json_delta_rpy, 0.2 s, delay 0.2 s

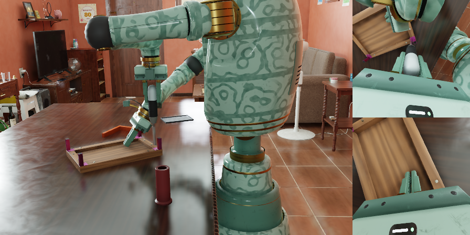R 463 64 26, 45 38 -81, 64 -77 -1, 4. L 327 98 217, 1 -2 -100, -95 -30 0, 32. Base. Camera -227 1250 483, 36 -90 -26, -93 -37 -3

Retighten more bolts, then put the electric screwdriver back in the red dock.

{"right": {"grip": 0.06}, "left": {"grip": 0.21}}
